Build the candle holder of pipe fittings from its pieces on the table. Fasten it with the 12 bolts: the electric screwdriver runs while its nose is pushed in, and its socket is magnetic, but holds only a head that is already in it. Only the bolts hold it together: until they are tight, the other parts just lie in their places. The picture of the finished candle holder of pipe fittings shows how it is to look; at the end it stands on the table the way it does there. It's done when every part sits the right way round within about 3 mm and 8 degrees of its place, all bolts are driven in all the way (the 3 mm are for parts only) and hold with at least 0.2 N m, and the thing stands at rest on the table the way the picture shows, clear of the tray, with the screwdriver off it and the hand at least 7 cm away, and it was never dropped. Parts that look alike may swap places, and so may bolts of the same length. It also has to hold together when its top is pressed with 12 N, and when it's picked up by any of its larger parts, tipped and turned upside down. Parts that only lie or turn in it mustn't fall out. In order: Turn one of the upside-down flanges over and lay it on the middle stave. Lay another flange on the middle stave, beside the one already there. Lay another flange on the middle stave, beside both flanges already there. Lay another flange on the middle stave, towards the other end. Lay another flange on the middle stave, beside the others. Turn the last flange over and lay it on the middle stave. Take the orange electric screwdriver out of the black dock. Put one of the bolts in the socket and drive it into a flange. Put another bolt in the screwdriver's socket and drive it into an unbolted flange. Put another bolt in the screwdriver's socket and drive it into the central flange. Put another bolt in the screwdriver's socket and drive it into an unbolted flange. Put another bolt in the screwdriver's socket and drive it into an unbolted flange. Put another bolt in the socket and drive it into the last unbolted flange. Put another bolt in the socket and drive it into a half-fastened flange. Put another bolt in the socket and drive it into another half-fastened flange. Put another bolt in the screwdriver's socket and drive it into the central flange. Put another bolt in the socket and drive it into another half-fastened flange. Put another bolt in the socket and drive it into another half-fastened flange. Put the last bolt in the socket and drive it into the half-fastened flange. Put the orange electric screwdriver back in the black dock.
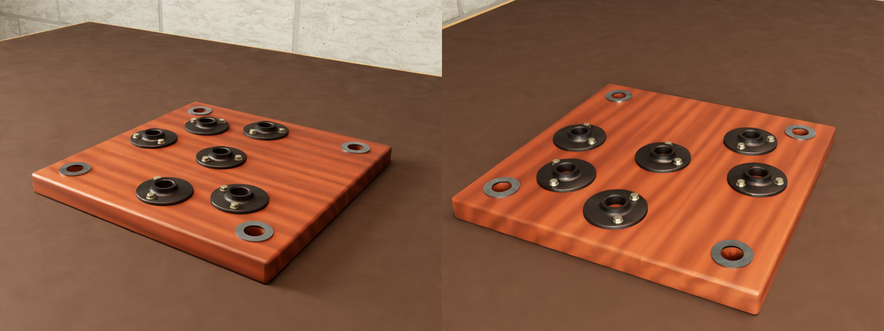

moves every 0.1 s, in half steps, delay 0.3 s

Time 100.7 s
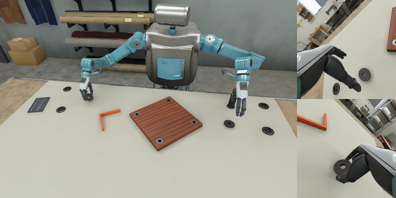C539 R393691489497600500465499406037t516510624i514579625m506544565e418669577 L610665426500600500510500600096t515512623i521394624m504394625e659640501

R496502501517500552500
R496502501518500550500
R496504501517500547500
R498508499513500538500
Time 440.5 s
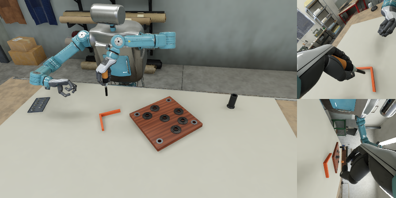C539 R378667463556563446582465545005t518533607i518562608m507543571e321656542 L440640452496600500561502579022t515478624i525440626m506442626e526601495

R395516507550544501500e470468528 L593536485499492491500
R398514506548544500500 L592534487499492491500e549520536
R398516506548544500500e483470514 L590534488498492493500
R399518508548544500500 L583534490497494495500e541520536
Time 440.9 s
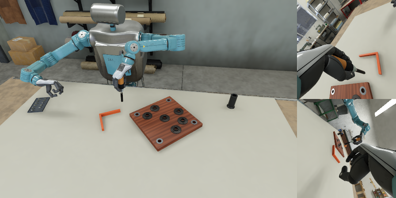C539 R355671465541580457589455501008t518531607i518564608m507544574e314651552 L461648448500600498557501582022t515478624i525440626m506442626e540607501

R400530504550544501500e494486492 L571544489500496494500i498508497
R403528503548544500500 L551530491499496496500e522510524
R415548505550544501500e508494473 L532534497
R428554503546540502500 L514522496e506504506
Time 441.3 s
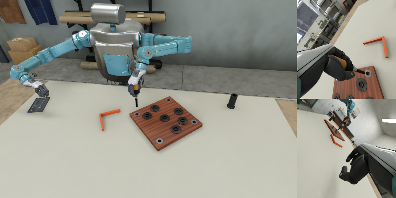C539 R333676468531592477582462457008t518531607i518564608m507544574e310645555 L481656445505600497552500585022t515478625i525440626m506442626e550613509

R445560502537534501500 L504520499
R462540501527524502500 L500498500498500499500i498507498
R478526504516514503500
R490514499508506502500
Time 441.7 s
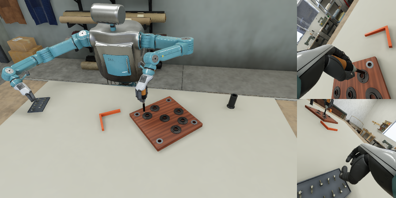C539 R314685470529596502562483423008t518531607i518564608m507544574e312642549 L488664444507600497551498586022t515478625i525440626m506442626e554617512

hold
hold
hold
hold
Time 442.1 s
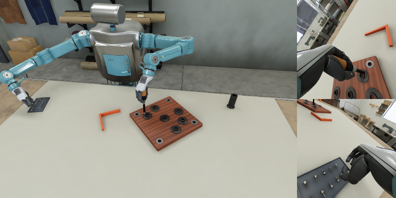C539 R308691471529595511552494415008t518531607i518564608m507544574e315642544 L488664444508600496551499586022t515478625i524440626m506442626e554616512

L500500500
hold
hold
hold
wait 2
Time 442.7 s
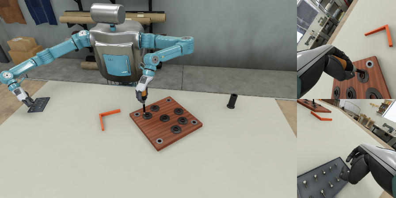C539 R308691471529595511552495415008t518531607i518564608m507544574e315642544 L488664444508600496551499586022t515478625i524440626m506442626e554616512

hold
Lt500489497
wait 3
Lt501488498
hold
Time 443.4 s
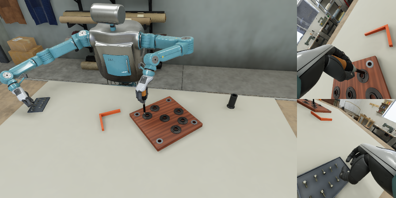C539 R308691471529595511552495415008t518531607i518564608m507544574e315642544 L489664444508600496551499586022t514478624i524440626m506442626e554616512

hold
hold
hold
hold
Lm500504498
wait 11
Lt502488498
L499500502
L497502501
L497504501
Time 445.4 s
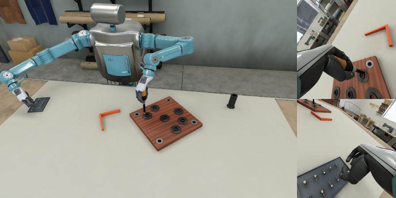C539 R308691471529595511552495415008t518531607i518564608m507544574e315642544 L488664444508600496551499586022t514478624i524440626m506442626e554616512

L499506502
L501508503
L502508501t501488498
L500506500
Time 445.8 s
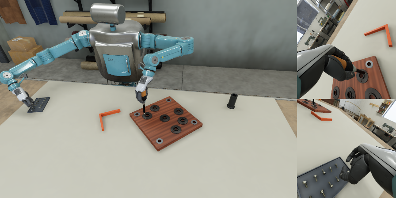C539 R308691471529595511552495415008t518531607i518564608m507544574e315642544 L488665444508600496551499586022t515478624i524440626m506442626e554616512

L500506500
L499508502
L499506502
L500498500
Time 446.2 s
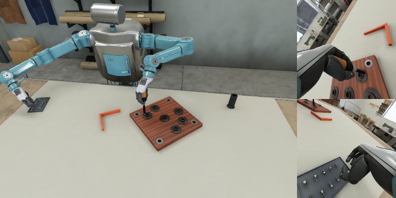C539 R308691471529595511552495415008t518531607i518564608m507544574e315642544 L488667444508600496551499586022t515478625i524440626m506442626e554617512

hold
hold
hold
hold
